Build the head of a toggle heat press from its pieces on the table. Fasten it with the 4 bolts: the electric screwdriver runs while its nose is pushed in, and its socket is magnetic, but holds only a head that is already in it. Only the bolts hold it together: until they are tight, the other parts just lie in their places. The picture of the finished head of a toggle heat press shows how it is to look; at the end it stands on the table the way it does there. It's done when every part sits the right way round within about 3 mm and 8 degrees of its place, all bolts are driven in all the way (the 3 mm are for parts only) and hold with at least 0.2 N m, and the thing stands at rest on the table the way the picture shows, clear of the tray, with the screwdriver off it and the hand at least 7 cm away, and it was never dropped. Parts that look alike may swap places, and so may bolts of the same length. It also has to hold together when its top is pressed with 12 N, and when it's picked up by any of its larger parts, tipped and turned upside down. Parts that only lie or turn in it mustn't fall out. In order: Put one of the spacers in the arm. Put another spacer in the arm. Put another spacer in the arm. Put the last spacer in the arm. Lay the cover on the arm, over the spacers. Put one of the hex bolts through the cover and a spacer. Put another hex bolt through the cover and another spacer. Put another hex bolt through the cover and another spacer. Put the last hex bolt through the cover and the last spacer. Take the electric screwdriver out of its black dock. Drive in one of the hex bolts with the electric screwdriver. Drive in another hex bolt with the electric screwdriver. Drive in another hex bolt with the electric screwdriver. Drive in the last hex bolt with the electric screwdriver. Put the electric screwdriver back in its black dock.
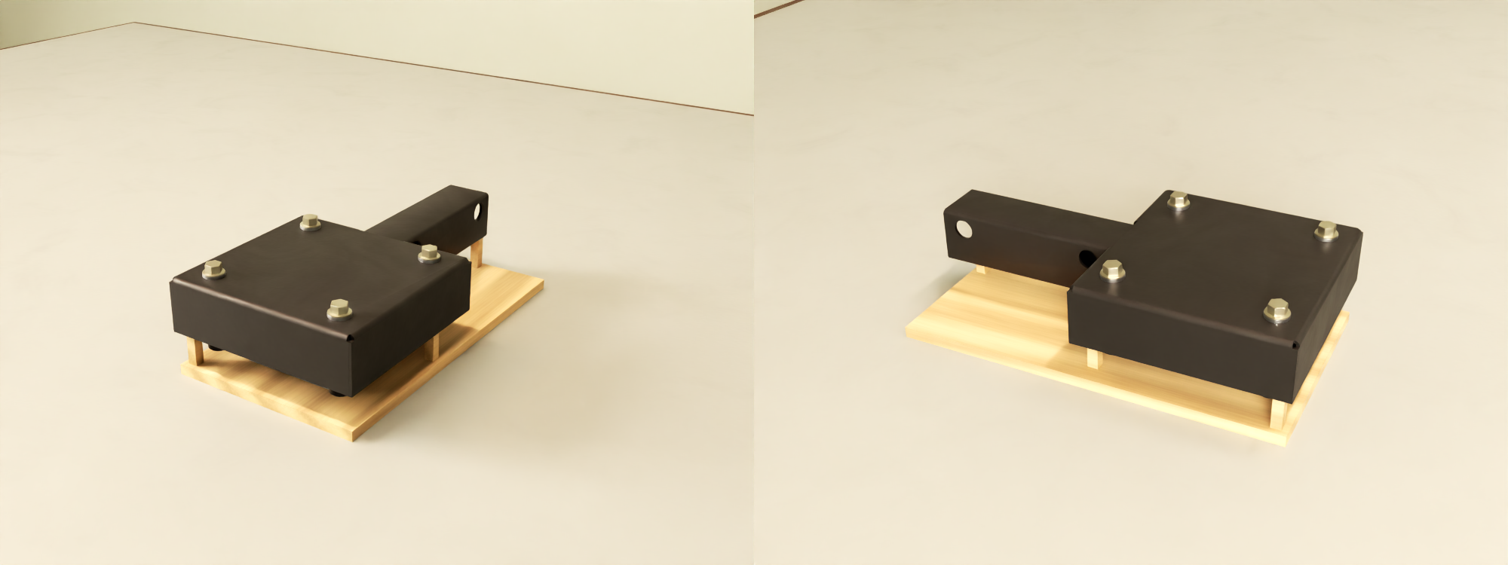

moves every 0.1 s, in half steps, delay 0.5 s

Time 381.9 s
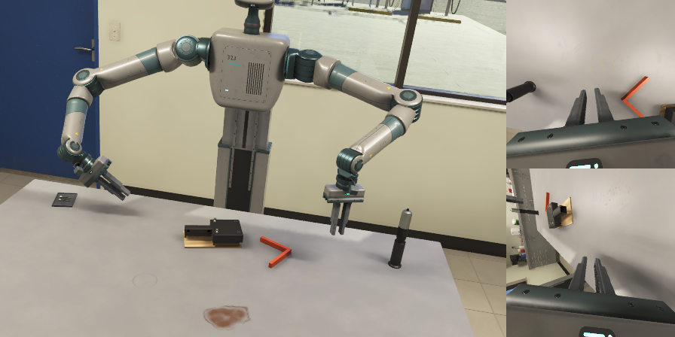C523 R398732707575566505434574516018e347641776 L594718646500600500403500475020e648615702

R368504534541554533500
R370506534539556533500
R378512531534554531500
R388520529528550528500
R413532523522538522500
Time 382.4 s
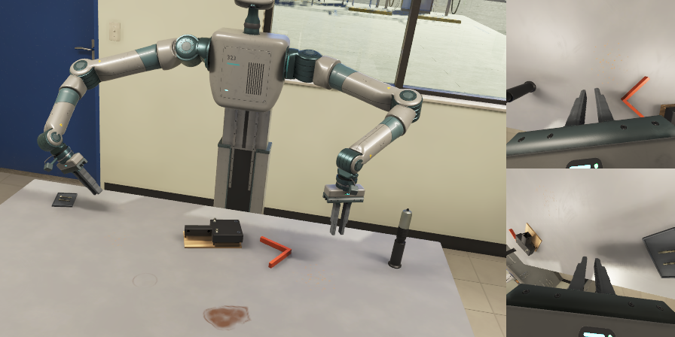C523 R370734714561578508436544563018e344633778 L594718646500600500403500475020e648615702

R439540519515528517500
R467538511509516511500
R484530505
R496518502
hold
